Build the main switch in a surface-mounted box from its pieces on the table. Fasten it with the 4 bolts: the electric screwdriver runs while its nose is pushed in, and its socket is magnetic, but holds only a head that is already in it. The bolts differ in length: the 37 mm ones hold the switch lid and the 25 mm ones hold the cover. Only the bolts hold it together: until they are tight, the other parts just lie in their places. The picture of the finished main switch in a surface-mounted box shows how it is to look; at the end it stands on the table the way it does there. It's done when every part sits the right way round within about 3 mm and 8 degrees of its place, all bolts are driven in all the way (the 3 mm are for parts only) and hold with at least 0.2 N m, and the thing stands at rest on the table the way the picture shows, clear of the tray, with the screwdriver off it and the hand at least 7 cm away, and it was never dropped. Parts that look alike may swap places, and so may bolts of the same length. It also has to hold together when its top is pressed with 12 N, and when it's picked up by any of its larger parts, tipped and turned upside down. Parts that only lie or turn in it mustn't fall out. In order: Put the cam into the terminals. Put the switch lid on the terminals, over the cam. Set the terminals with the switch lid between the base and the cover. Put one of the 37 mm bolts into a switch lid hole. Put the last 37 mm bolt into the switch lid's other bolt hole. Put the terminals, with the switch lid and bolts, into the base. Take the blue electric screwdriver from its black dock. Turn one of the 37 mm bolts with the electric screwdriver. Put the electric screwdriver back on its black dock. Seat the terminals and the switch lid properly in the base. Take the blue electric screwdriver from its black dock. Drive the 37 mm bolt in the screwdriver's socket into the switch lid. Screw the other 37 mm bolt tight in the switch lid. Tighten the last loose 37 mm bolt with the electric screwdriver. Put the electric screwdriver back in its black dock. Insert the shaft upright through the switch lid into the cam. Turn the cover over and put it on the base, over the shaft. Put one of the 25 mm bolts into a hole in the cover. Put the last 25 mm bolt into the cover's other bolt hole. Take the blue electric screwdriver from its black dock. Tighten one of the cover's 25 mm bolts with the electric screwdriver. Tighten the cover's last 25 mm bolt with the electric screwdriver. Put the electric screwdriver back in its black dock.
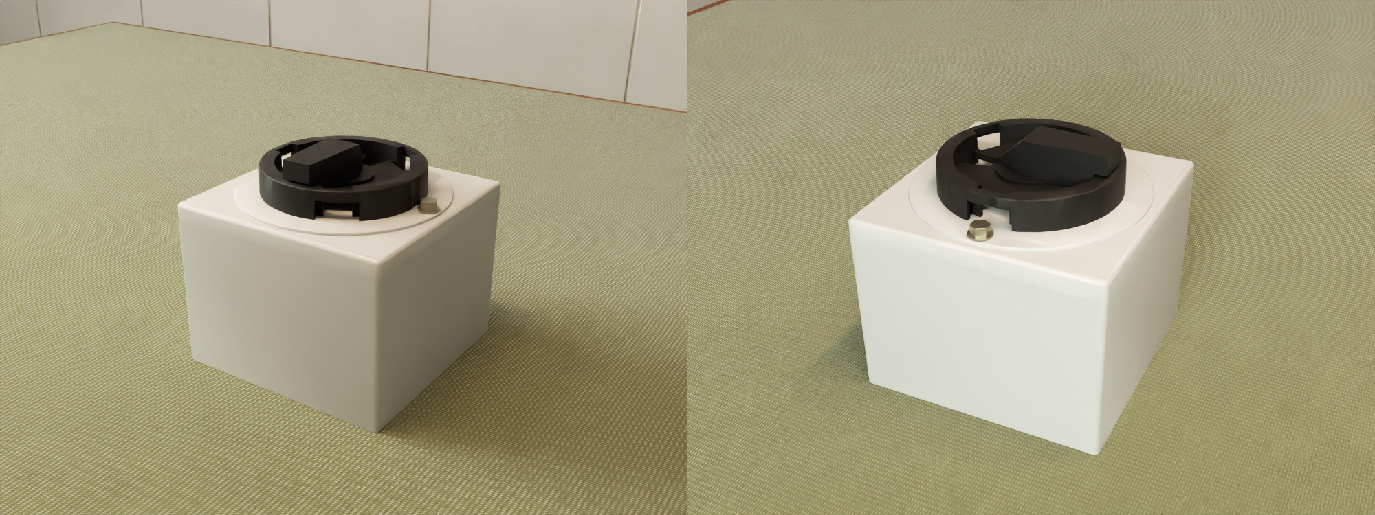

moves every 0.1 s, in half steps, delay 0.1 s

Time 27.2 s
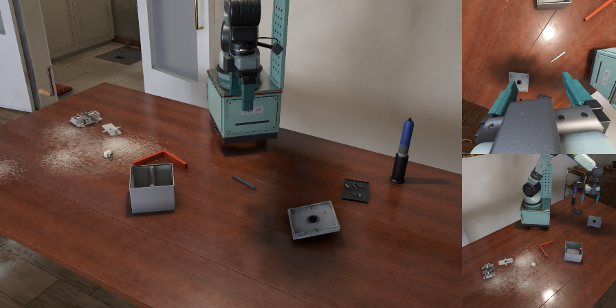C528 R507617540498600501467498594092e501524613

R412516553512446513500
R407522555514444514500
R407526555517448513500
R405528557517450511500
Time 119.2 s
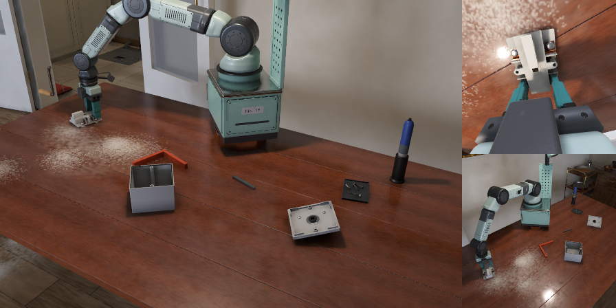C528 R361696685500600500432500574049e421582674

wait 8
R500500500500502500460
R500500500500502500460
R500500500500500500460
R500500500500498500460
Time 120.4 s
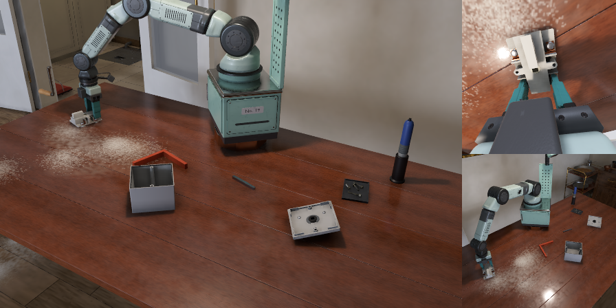C528 R361696685500600500433499574040e421582674

R500500500500500500490
R500500500500500500490
R500500500500500500490
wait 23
R501488496500498500500
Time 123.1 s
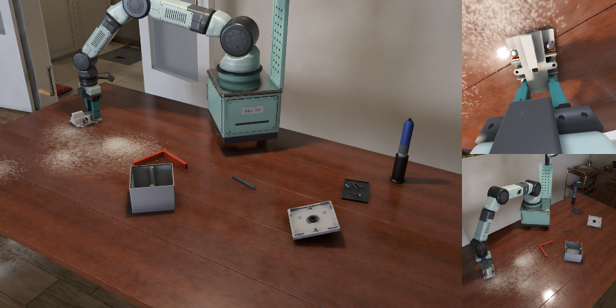C528 R361696685500600500433500574039e421582674

R505464491500496500500
R514440480500488500500
R526428463500478500500
R540430444500466500500
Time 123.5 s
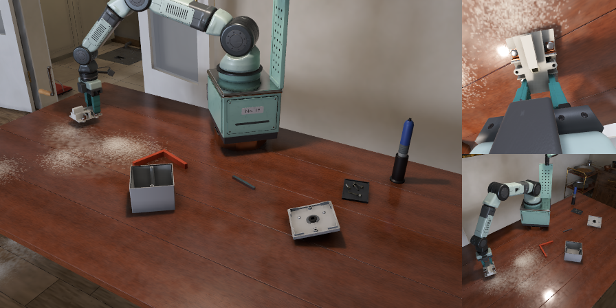C528 R364686681500600501427499568039e424572672

R551436429500456500500
R559448421499450497500
R560458418499450497500
R563468416500450500500
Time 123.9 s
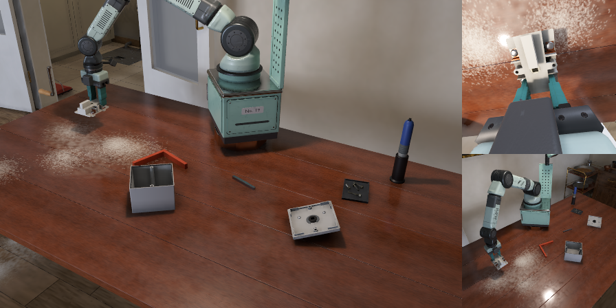C528 R376675665500600500408500540039e431556666

R565472415500452500500
R565476415500454500500
R567478416500456500500
R567482416499456497500
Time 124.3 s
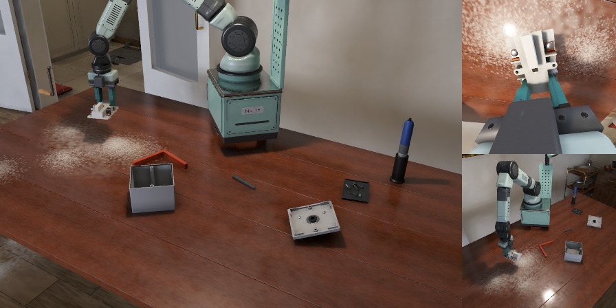C528 R389670647499600501400499507039e438546658

R568486414499458497500
R568488412500458500500
R572490414500458500500
R571490417498458499500
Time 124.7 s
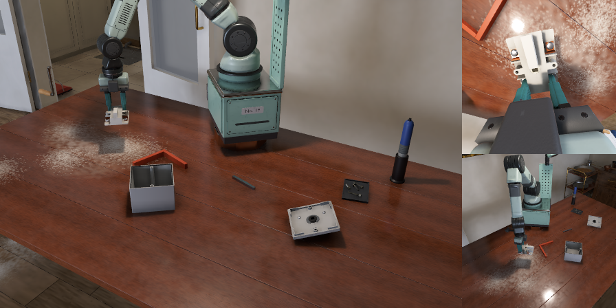C528 R403667630499600501403500476039e443540649

R573490416498458499500
R573492418500460500500
R575494419501460498500
R577494417501458498500
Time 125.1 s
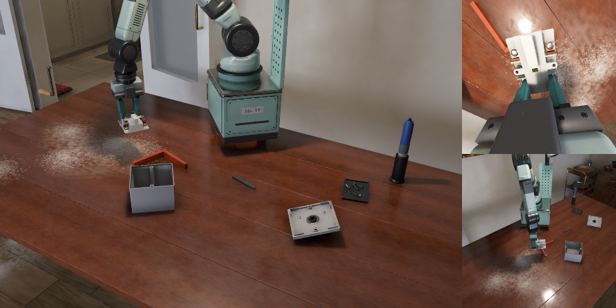C528 R417666614499600501413500451039e447537642

R576496419498458499500
R578500420498458499500
R576502421500460500500
R579502418500460500500
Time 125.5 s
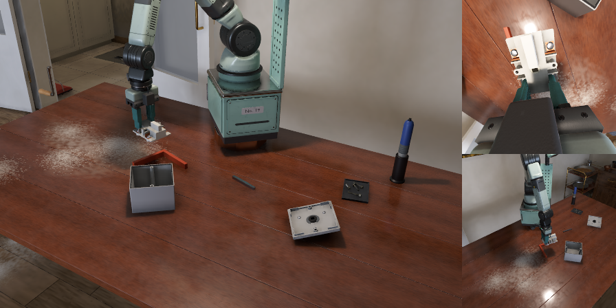C528 R433666598500600500431500428039e453535632

R578502420498460499500
R578502422499458497500
R575504423501458498500
R577506424500458500500e530512443
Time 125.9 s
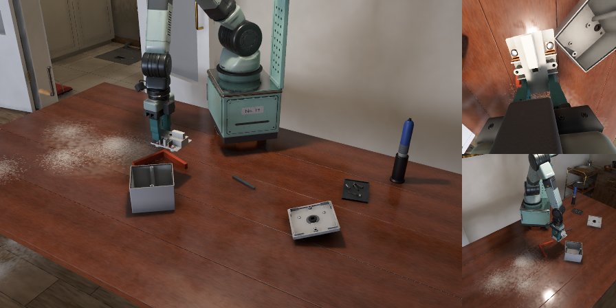C528 R451666579500600501459500409039e459536617

R581508425498458499500
R580510427498458499500
R578514426500458500500
R580516427500456500500
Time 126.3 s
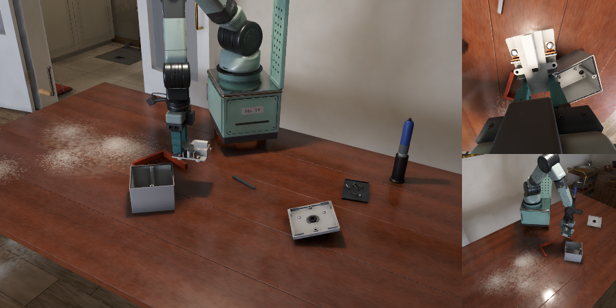C528 R467669563499600500489500401039e466540605

R579518429501458498500
R580522427501456498500
R583526426498452499500
R581530430498452499500
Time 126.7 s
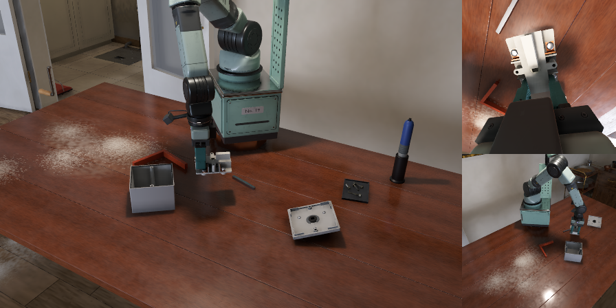C528 R484674548499600501522501402039e470548593

R577534435498452499500
R577542436500450500500
R575552440500450500500
R560560452498458499500
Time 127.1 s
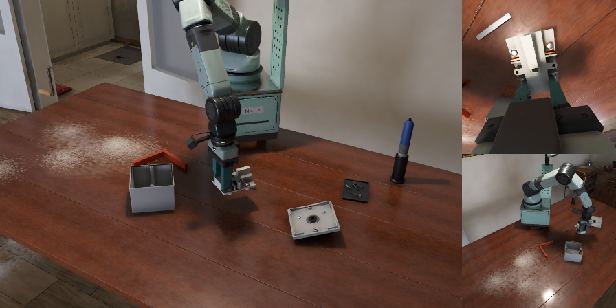C528 R500683534499600501555501416039e476561580

R545566463499470497500
R530558477501482498500
R515540488500492500500
R503522497
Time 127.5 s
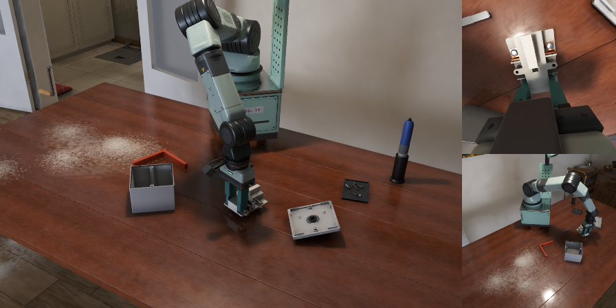C528 R507694529500600500567500426039e480573573

R500512500
R500508500500500500514
R500502500500500500508
hold
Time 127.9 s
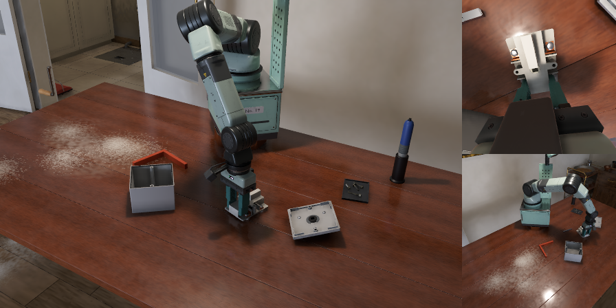C528 R507696528500600500567500426051e480574572

hold
hold
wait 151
R500482500
R500460500
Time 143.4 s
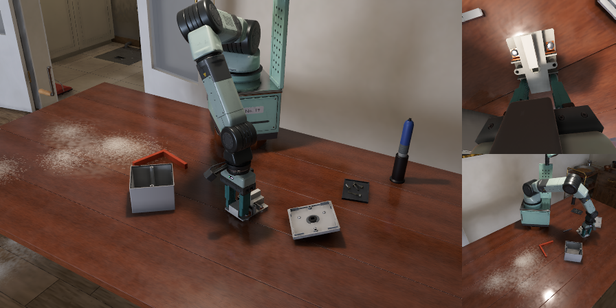C528 R507696529500600500567500426047e480573573

R504446499500502500500
R512450502502504501500
R514466503502504501500e494484511
Re470512506
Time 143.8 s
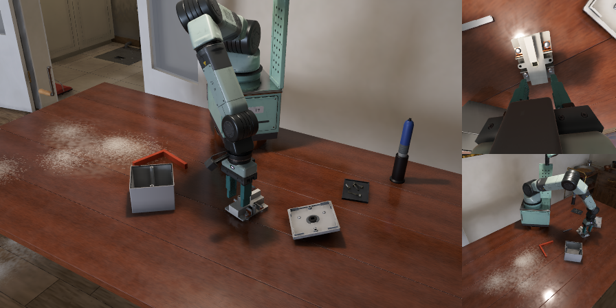C528 R508687529499600500566500425047e480567575

Re450532503
Re443542505
Re445546505
Re446552508
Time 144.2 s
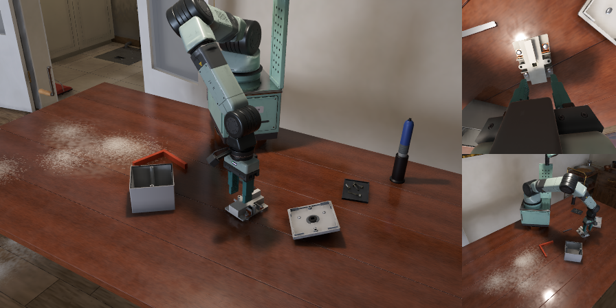C528 R509685529499600501566501425047e469575577

R512496502499508502491e472534500
R539484510502520505500
R568476517505530510500
R585476523506538513500
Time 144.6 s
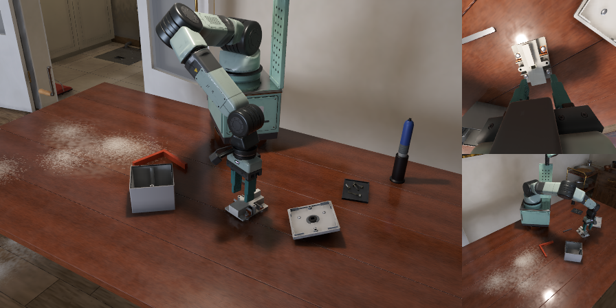C528 R514683530497600502558503419038e470577575

R595480524504542512500
R597486527504542512500
R597490525503538514500
R599494526503538514500
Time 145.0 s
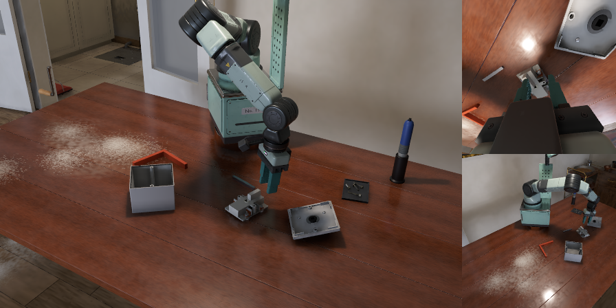C528 R531680534490599506535509407038e484574571

R599496528502538513500e592510482
R598498529502536513500
R600500530502536513500
R598502529499536515500
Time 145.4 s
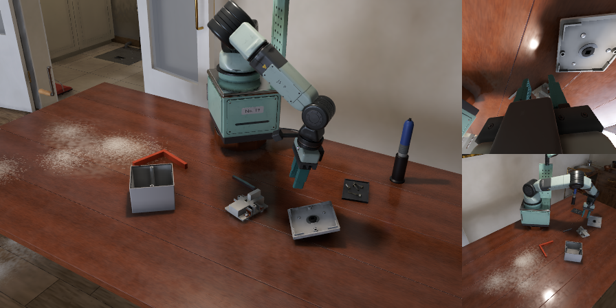C528 R554679541481597512505514401038e509576567

R596504529499536515500
R597506527498536516500
R595506526496536516500
R598510529496536518500e598544517
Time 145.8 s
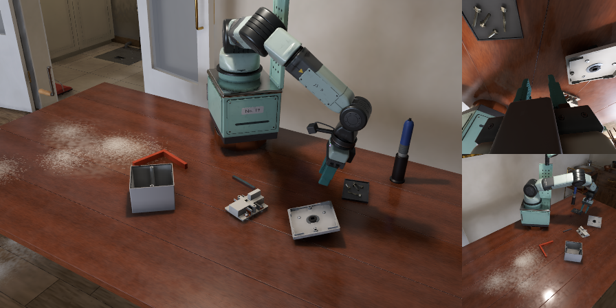C528 R572679545475595517481512403038e525580568

R592512527496538518500
R586520527495538519500
R575524523496534518500
R553528519496522511500
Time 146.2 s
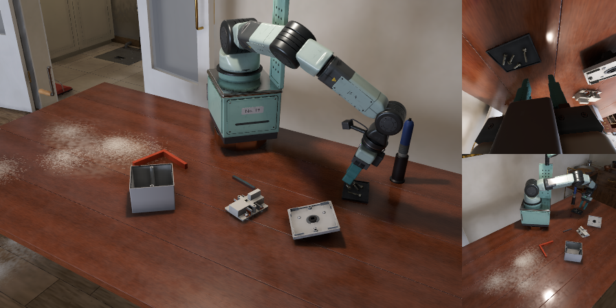C528 R591682551468592522454505412038e546590572

R529524513497512508500e531542514
R512514507499506504500
R504506501
hold
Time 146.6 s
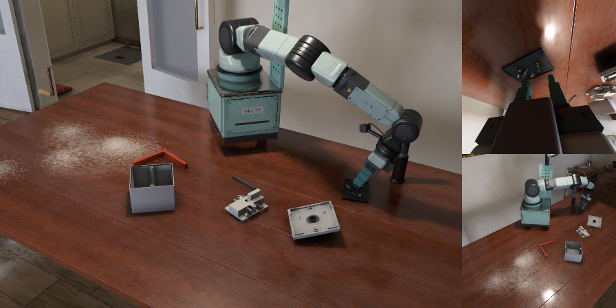C528 R599686554464590524443500418038e555599576

hold
hold
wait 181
R497506501500500500473
R492520504
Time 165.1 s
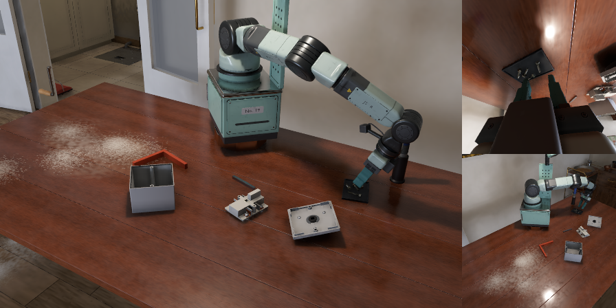C528 R599687554465590524443500418038e555599576

R488536504500502500500
R485544507
R485540507500502500500
R490532505
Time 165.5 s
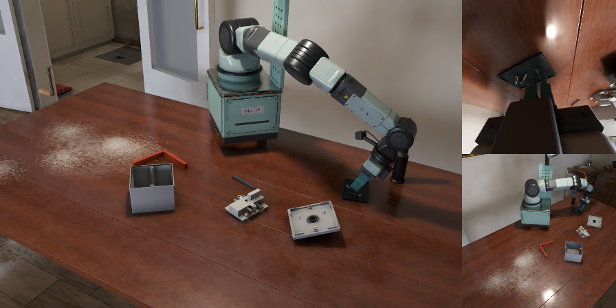C528 R596695556465590525442500418011e553602575

R495522502
hold
hold
hold
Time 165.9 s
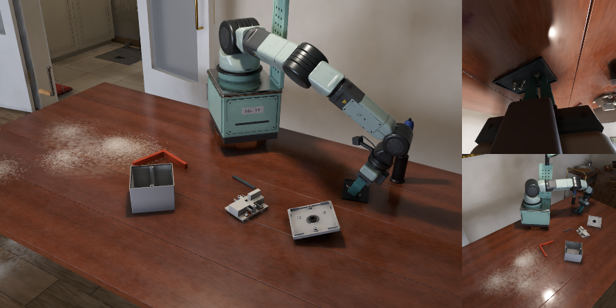C528 R595697556465590525442500418011e553604575

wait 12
R500502500
R500504500
R500506500
R500506500
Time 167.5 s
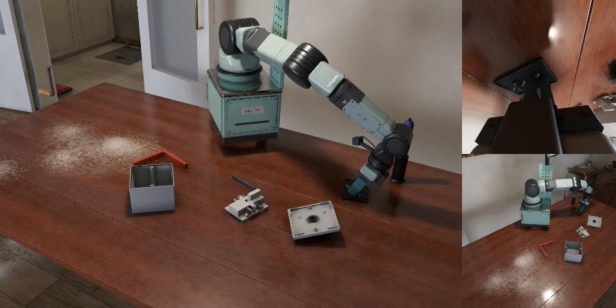C528 R595698556465590525442500418011e553604575

R500506500
R500504500
R500500500
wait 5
R500500500500500500489
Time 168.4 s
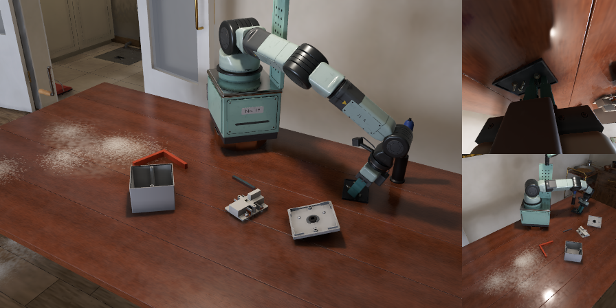C528 R595698556465590525442500418011e554605575

hold
hold
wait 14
R497490501498502499500
R493472502498504499500
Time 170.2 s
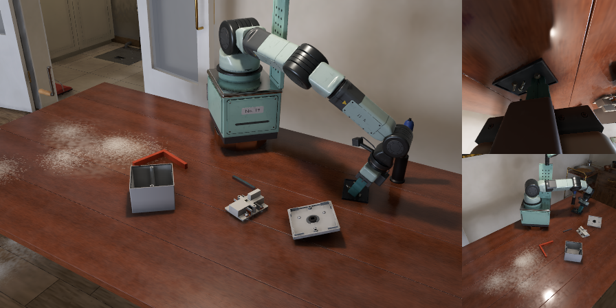C528 R595698556465590525442500418004e553604575

R477460500497512497500
R455462501495524496500
R429470502493538495500
R409476505491548495500
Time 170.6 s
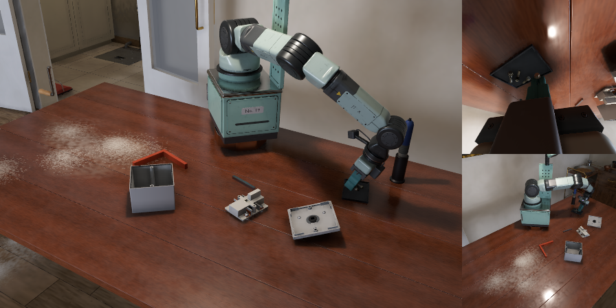C528 R589691556470592525432498426004e542591570

R399482508491552495500
R391486507493554495500e385434488
R393490508496550494500
R391492507498550495500
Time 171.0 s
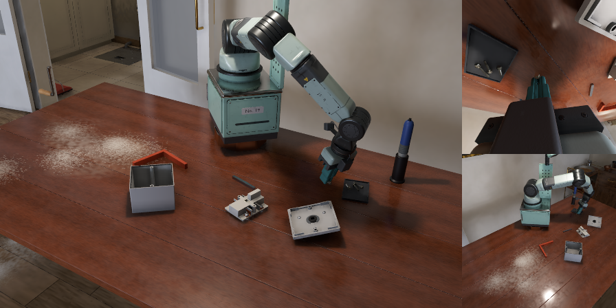C528 R571688558482594528413497452004e525580568

R394496506499550496500
R394500504499548496500
R392502503501548496500
R394502506503548497500e402484517
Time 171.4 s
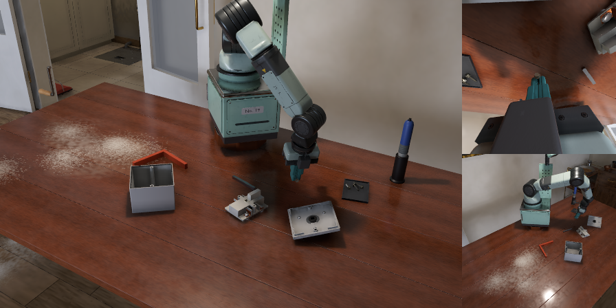C528 R545687559498595530400501490004e499569570

R394506506505550498500
R392510503507550498500
R394516504510552497500
R398520505511554498500
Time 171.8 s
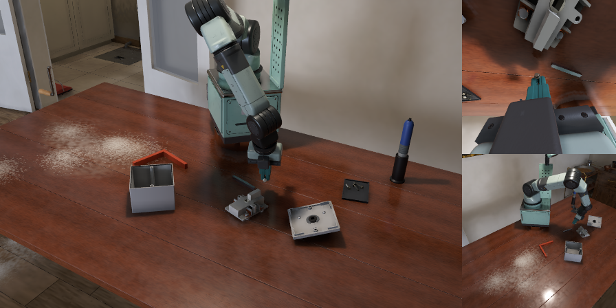C528 R523689560511594533403502526004e479569575

R409528505511550498500
R429534502509538499500e432536516
R454536502507524498500
R478528501
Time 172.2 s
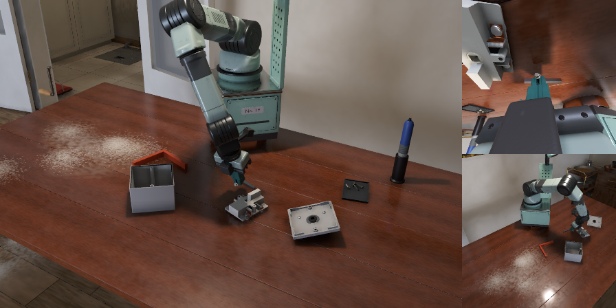C528 R507694561522591534416501553004e466573579

R494520500502504501500
R498514499
R500508500500500500514
R500504500498500499511
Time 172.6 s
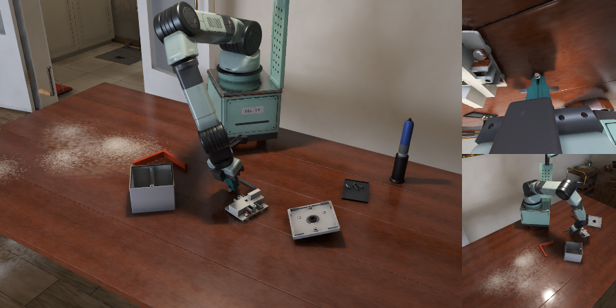C528 R504699561524591535418500558004e464578578

hold
hold
hold
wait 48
R500496500
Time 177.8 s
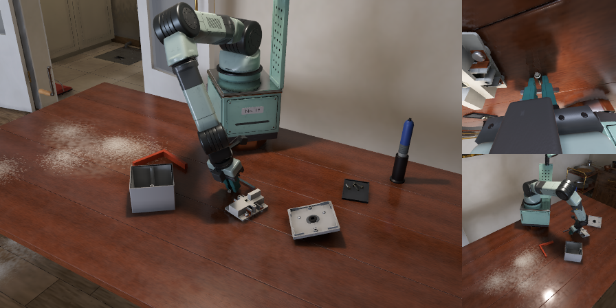C528 R504699561525591534418500558015e464578578

R498478495
R495458492503500499500
R492452486511500493500
R490456486520500486523
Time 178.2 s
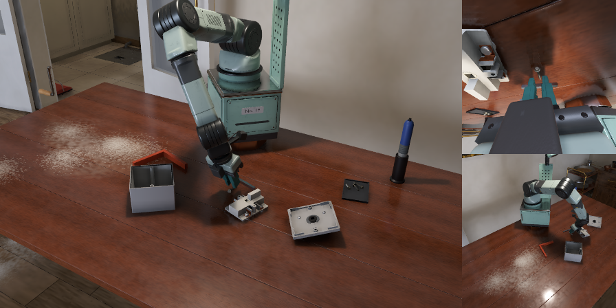C528 R503692560526589537418500558015e462575580

R486464480531500479500
R482474474539500474500
R485490477535500474500
R490502486527500480500
